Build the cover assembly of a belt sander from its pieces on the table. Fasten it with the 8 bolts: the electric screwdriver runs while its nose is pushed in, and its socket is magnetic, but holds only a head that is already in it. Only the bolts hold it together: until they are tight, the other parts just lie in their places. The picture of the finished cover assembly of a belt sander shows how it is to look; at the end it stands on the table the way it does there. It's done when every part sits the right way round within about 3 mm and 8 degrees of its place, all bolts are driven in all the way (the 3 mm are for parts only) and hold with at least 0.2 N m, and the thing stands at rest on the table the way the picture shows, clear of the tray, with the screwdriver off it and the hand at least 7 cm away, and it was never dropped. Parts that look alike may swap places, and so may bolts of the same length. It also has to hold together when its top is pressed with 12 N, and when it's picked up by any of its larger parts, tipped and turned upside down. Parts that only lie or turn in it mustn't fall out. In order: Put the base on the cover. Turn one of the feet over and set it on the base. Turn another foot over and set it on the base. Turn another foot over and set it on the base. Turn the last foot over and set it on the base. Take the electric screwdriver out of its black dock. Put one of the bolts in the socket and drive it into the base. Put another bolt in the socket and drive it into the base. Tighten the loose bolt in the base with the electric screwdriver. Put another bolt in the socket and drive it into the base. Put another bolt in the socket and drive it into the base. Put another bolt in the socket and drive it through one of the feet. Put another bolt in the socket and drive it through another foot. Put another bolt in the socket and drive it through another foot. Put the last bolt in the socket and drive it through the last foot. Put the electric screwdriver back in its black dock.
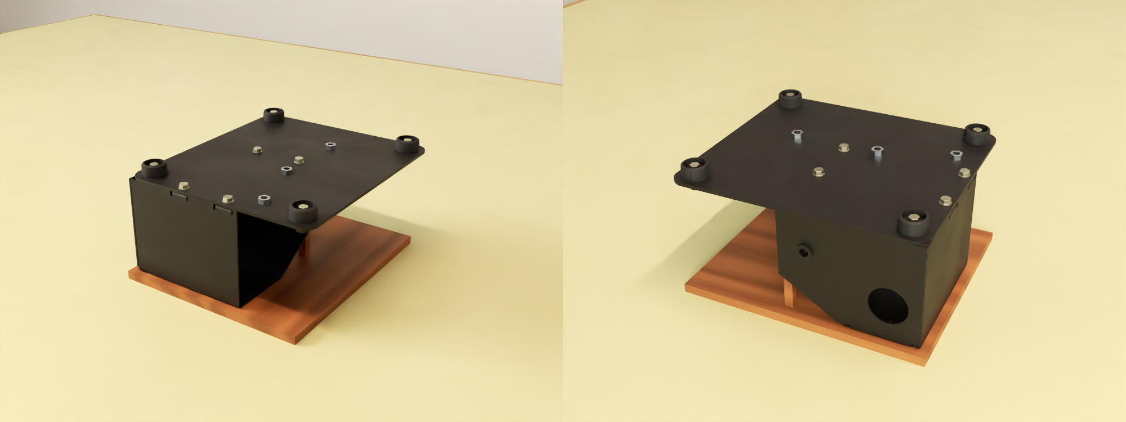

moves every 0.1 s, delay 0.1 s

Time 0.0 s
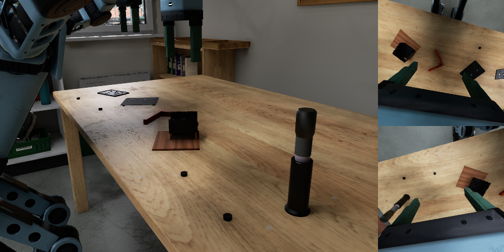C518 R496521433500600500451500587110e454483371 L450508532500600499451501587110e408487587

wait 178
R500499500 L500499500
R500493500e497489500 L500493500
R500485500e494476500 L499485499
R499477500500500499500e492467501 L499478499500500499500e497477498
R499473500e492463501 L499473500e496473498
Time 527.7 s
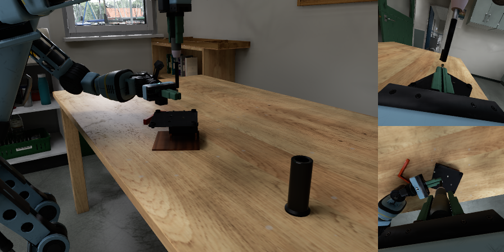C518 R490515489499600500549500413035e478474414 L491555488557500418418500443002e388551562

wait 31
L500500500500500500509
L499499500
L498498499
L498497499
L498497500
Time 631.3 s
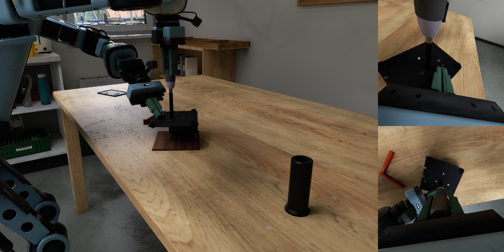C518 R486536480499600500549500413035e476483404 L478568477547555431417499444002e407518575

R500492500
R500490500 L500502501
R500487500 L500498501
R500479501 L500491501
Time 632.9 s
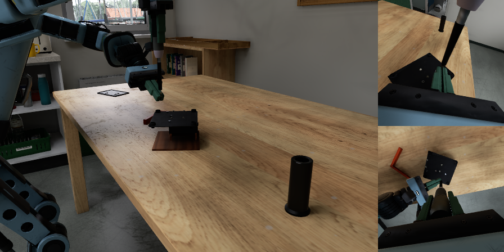C518 R478514477499600500549500413035e474473401 L478553477549552429418500443002e408513578

R500500500
hold
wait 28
L500500500500500500509
L500499501
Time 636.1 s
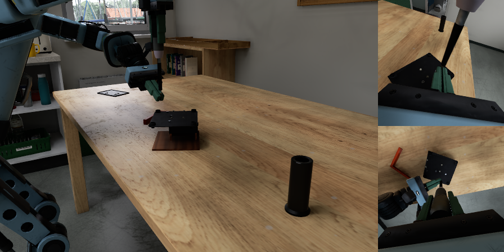C518 R479514477499600500549500413035e474473401 L478553477549552429418500443002e408513578

hold
L500498502
L501498502
L501498502
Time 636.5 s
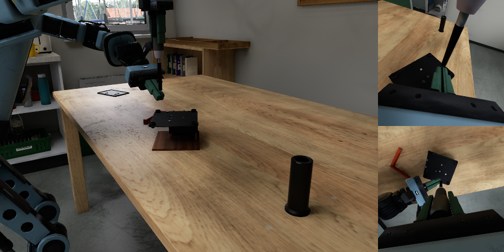C518 R479514477499600500549500413035e474473401 L478553478549552429418500443003e408512578

L500497501500500500509
L500496501
L500495501
L500495500
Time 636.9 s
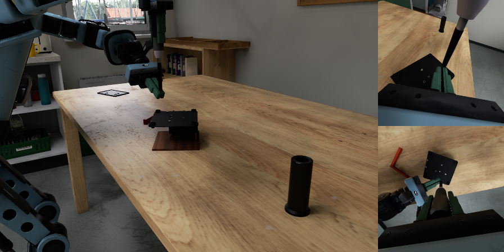C518 R479513477500600500549500413035e474473401 L478551478548552430418500443003e408511579

L500496499497500498500
L501497499491500494500
L501498499486500491500
L501499499485500490500
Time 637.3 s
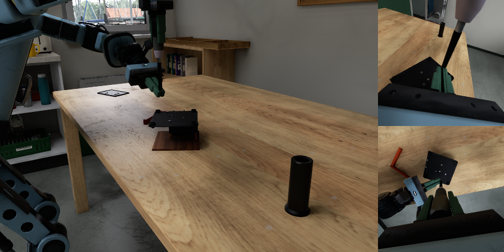C518 R479514477499600500549500413035e474473401 L479550478552540424418499443003e404518580

L501499498485500489500
L501499498486500489500
L501499498486500490500
L501499499486500490500e496514495
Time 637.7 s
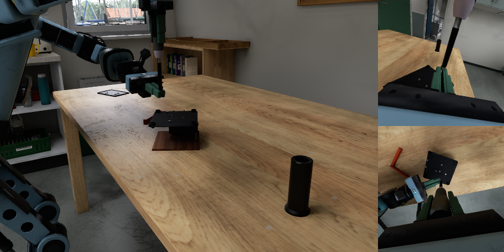C518 R479514477499600500549500413035e474473401 L479550477556513418418500443003e400526580

L500499499488500492500
hold
hold
L499499499
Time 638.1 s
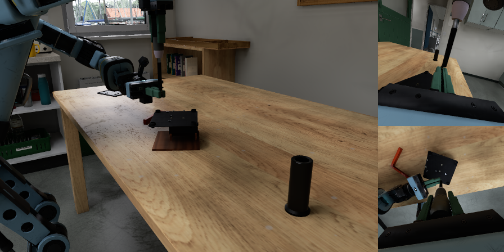C518 R478513477499600500549500413035e474473401 L479550477557501418418500443003e400529578

L498499499
L498498499
L498496499
L499495499
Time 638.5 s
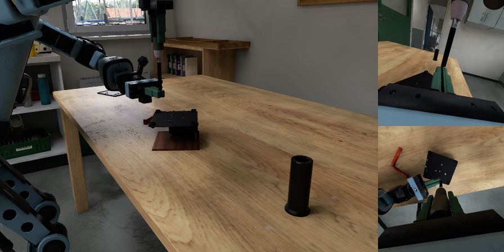C518 R478513477499600500549500413035e474473401 L479550477557501418418500443003e399530579

L499495499
hold
L500497500
hold
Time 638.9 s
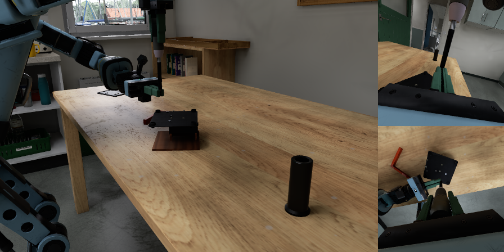C518 R478513477499600500549500413035e474473401 L479549476557501418418500443003e399530579

L501498499
hold
L501498500
L500498501
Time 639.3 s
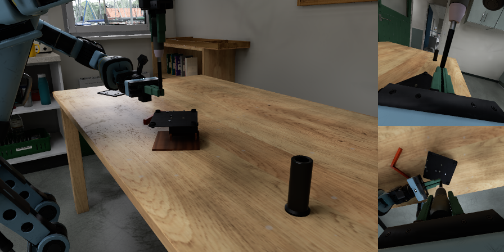C518 R479513477500600500549500413035e474473401 L479549476557501418418500443003e399530579

hold
L499499501
hold
L500501500
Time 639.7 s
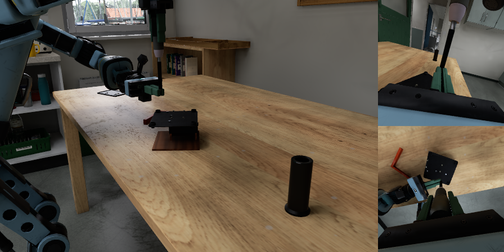C518 R479513477499600501549501413035e474473401 L479549477557501418418500443003e399530579

L500502499
hold
L500502500
hold
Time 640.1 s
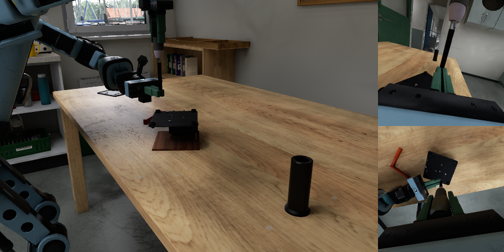C518 R479514477500600500549500413035e474473401 L479549476557501418418500443003e399530578

hold
hold
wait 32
L500500500500500500514
L500501500500500500511
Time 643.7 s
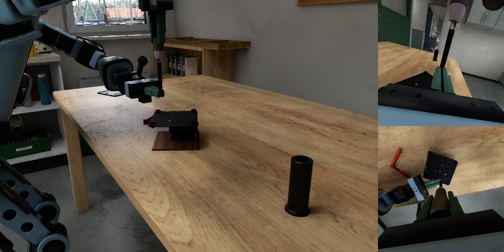C518 R479514477500600500549500413035e474473401 L479550476557501418418500443009e399530578

hold
hold
hold
hold
L499499501
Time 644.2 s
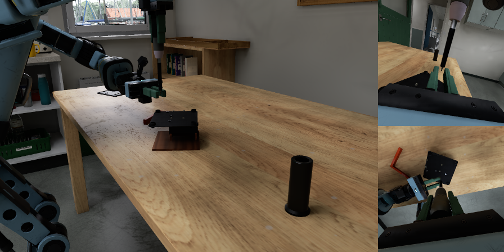C518 R479514477499600500549500413035e474473401 L479550476557501418418500443014e399530578

L497500503
L495500508
L491500514
L487500518
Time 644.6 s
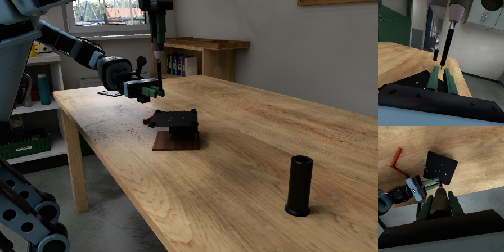C518 R479514477499600500549500413035e474473401 L477550480557501418418500443014e397530582

L485500520
L487500518
L490500514
L493500509
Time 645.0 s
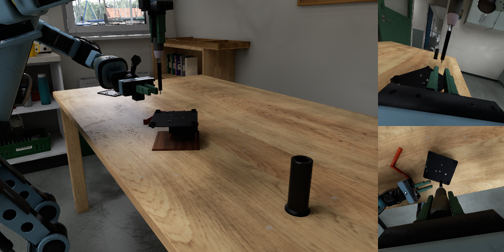C518 R478514477499600500549500413035e474473401 L471550488557501418418500443014e392530590

hold
hold
hold
hold
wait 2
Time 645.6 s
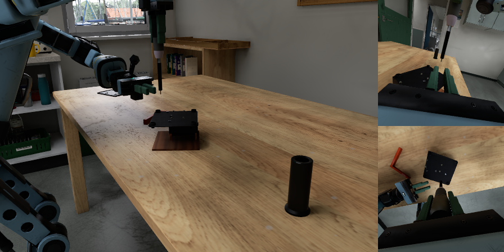C518 R479514477499600500549500413035e474473401 L470550489557501418418500443014e391529591

hold
hold
hold
hold
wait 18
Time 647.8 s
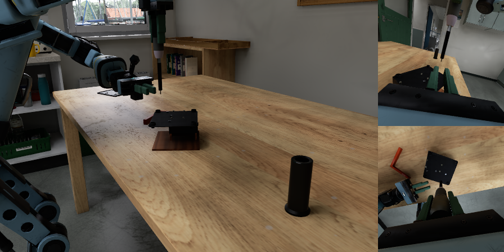C518 R479514477499600500549500413035e474473401 L470550489557501418418500443014e391529591

hold
hold
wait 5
B498500500
B489500500
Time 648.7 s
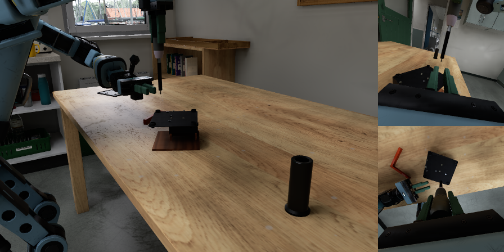C518 R479514477499600500549500413035e473473401 L470550489557501418418500443014e391529590

L499499500 B475500500
B465500500
B465500500
B477500500
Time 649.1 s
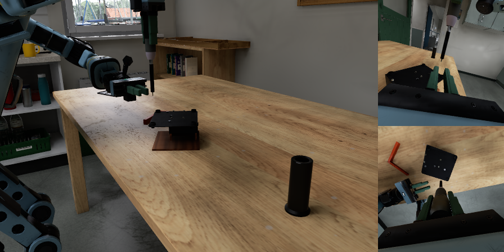C518 R468514471499600500549500413035e462473395 L460550483557501418418500443014e380529584

hold
hold
hold
hold
